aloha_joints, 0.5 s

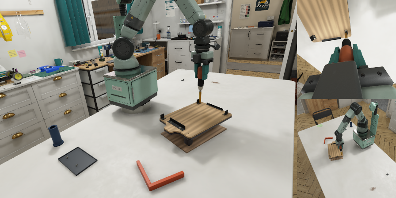R joints -36 28 -26 118 20 38 105, 399 70 232, 0 0 -100, -95 31 0, 34. Camera 717 -763 517, -57 71 -41, 80 59 -8
[-0.620, 0.482, -0.461, 2.066, 0.341, 0.665, 1.824, 0.36]

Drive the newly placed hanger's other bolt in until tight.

[-0.624, 0.475, -0.464, 2.064, 0.337, 0.674, 1.829, 0.26]
